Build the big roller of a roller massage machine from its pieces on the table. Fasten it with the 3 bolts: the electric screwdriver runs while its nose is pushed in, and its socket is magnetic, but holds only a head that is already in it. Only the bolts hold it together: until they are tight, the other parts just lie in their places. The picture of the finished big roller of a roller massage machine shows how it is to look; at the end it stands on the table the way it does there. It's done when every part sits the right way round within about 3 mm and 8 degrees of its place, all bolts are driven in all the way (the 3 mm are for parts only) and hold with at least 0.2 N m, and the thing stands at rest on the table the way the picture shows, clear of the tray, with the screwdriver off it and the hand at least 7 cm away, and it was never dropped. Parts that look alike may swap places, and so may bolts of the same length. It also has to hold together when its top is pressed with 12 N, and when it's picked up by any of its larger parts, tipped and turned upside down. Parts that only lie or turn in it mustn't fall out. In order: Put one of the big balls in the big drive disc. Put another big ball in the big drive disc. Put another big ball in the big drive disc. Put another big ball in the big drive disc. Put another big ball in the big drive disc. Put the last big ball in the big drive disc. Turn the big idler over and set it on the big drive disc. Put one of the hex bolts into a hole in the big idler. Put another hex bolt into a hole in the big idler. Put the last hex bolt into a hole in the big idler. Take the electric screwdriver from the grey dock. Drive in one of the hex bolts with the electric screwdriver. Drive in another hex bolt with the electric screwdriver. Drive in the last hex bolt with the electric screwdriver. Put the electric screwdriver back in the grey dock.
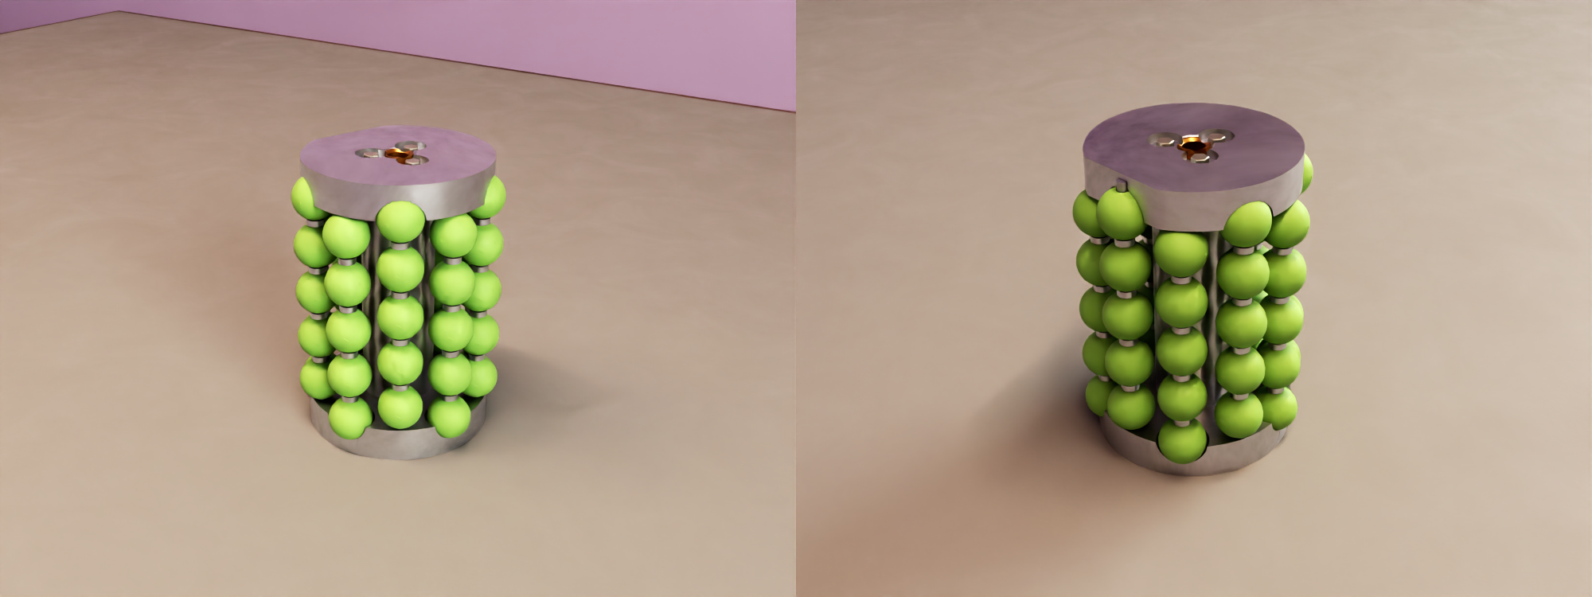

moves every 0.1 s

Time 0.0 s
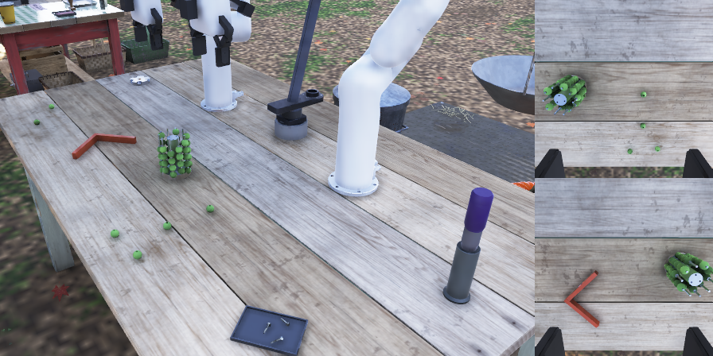C530 R422585570500600500559500419089e449522673 L470576510500600500559500419089e575524502

hold
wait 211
R496502502500501500500
R488506505500504500500
R476513510500508500500
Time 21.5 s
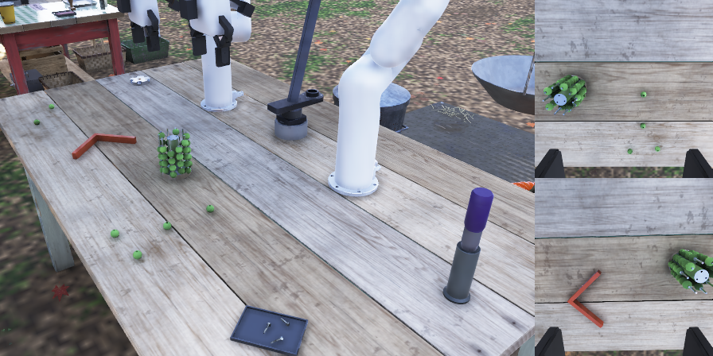C530 R419586572500600500556500417089e450522674 L470576510500600500559500419089e575524502

R464521514500512500500
R456525518500514500460
R456524518500514500460
R455523518500515500460
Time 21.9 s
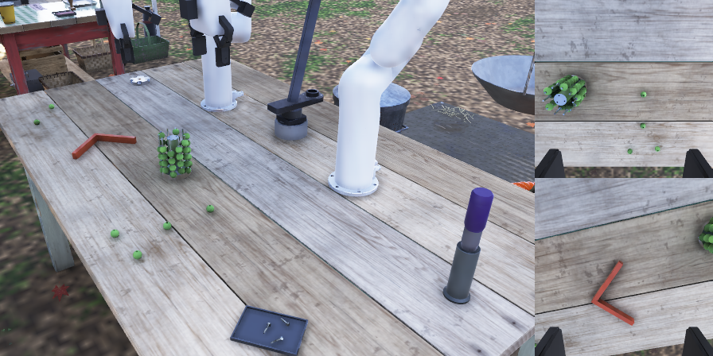C530 R401596579501600500538500407086e450521673 L470576510500600500559500419089e575524502

R456524517500515500500
R457523516499515501460
R456524517499515501460
R455525518500515501467
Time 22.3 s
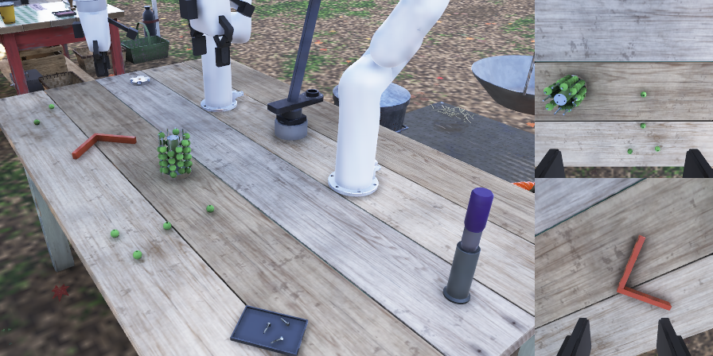C530 R382607586501600500517500401049e450520666 L470576510500600500559500419089e575524502

R456526517500515501500
R454526517500515501500
R454526518500515500500
R454524517499515501500
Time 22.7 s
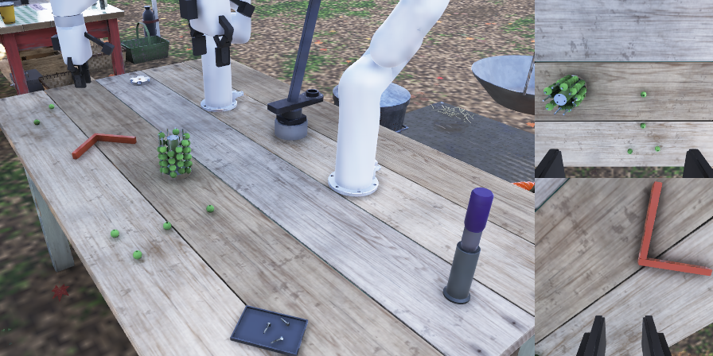C530 R363618593501600501494501400030e446519651 L470576510500600500559500419089e575524502

R456524517499515501500
R456523518500515501500
R456524519500515501500
R456523518499515501500
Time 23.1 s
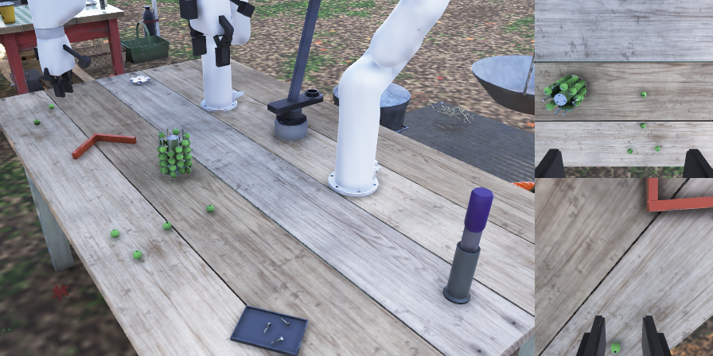C530 R344628601501600500472500404030e439524632 L470576510500600500559500419089e575524502

R455524518499515500500e471524462
R456524517500515500500
R456525517500515501500
R456526517500516501500
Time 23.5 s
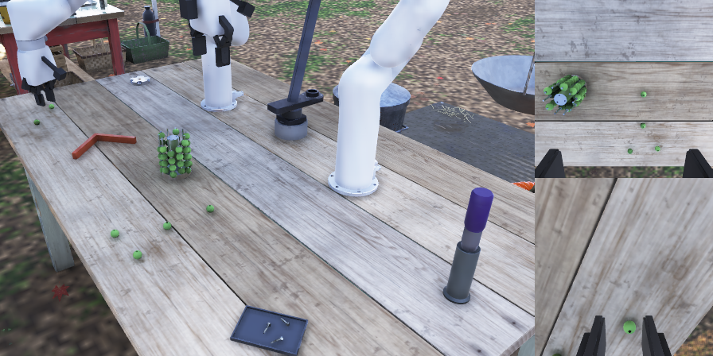C530 R325638609501600500452501413030e425535619 L470576510500600500559500419089e575524502

R458527516499515501500
R467525510499512501500
R481523505499509501500
R494517499499505500500
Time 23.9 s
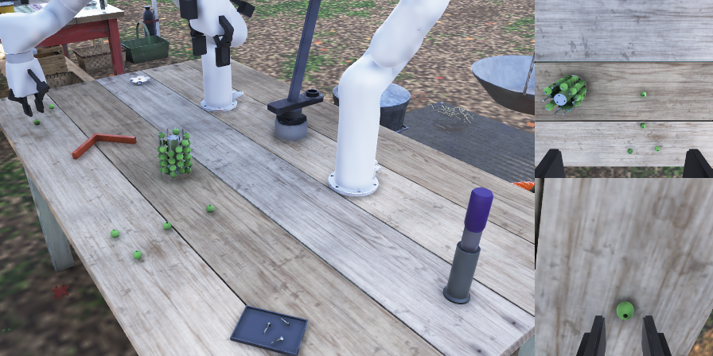C530 R314648613501600500438500422030e413546616 L470576510500600500559500419089e575524502

R498508499
hold
hold
hold
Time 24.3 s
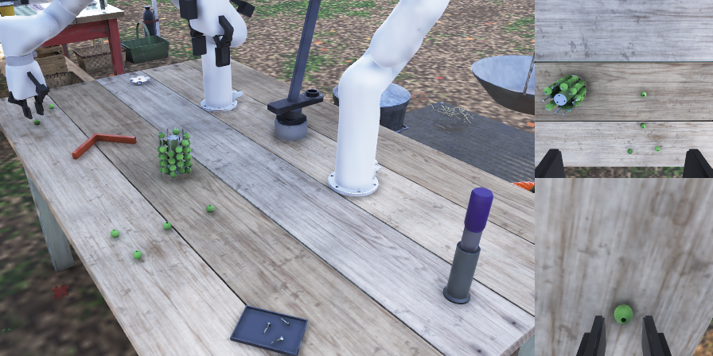C530 R314649613501600499437500422030e411547615 L470576510500600500559500419089e575524502

hold
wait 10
R500505501
R501511502
R501516502e497507495
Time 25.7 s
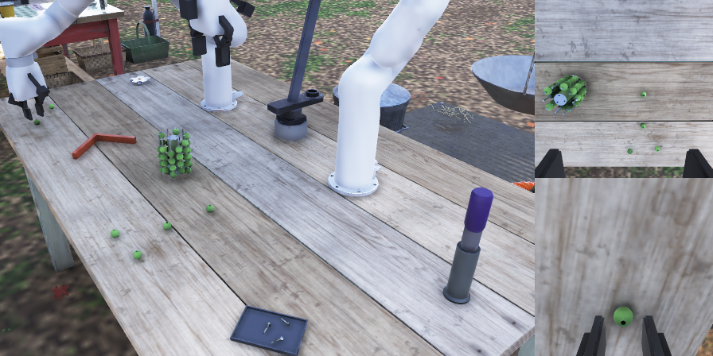C530 R314651613501600499437500422030e411548615 L470576510500600500559500419089e575524502

R500515500
R499509499
R499504500
hold
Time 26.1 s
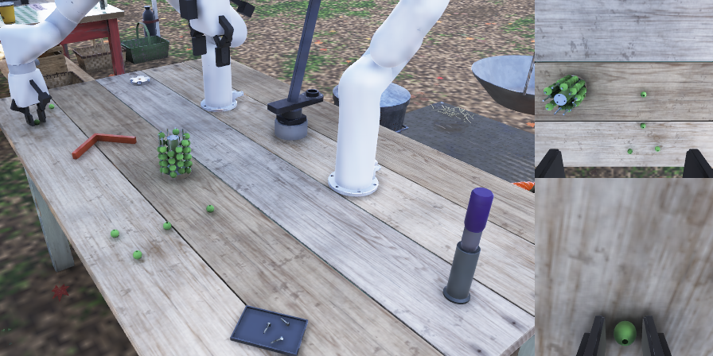C530 R314656613501600499437500422030e410550614 L470576510500600500559500419089e575524502

R500500500500500500478
hold
hold
hold
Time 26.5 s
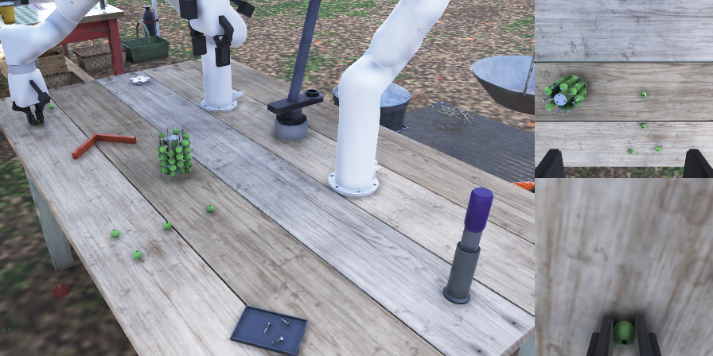C530 R314656613501600499437500422017e410550614 L470576510500600500559500419089e575524502

hold
hold
hold
hold
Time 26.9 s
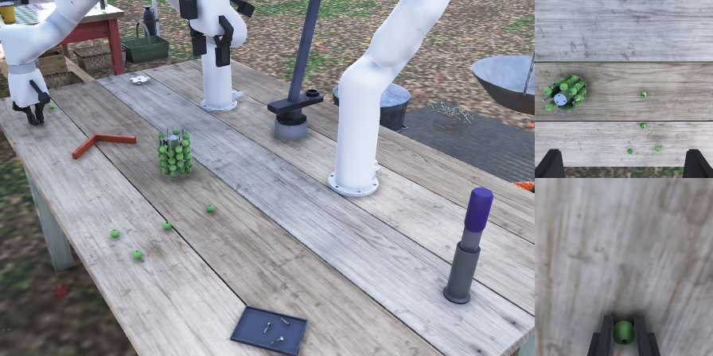C530 R314656613501600499437500422016e410550614 L470576510500600500559500419089e575524502

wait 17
R500496500
R501488500
R506479497
R516475491
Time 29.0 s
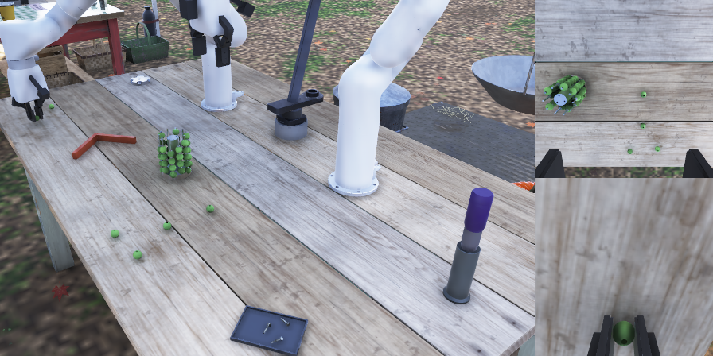C530 R315651613501600499437500422016e412547615 L470576510500600500559500419089e575524502

R528477483
R537483480e533476499
R543489478500500500500
R546491476
